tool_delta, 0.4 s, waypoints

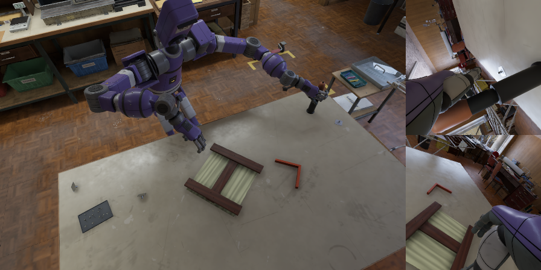R -81 827 598, -1 100 0, 85 0 -53, 68, tips 15 5 124, 21 88 126, 4 88 125, -13 89 122. L 634 962 1035, 88 32 36, -36 -6 93, 0, tips 64 -95 80, 23 -80 105, 5 -84 111, -14 -79 106. Base. Camera 1119, -4 79 61, 100 5 0

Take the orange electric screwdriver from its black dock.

R500500500500500500499t500500500i500500500m500500500r500500500 L498518513t500500500i500500501m500500500 B500500500
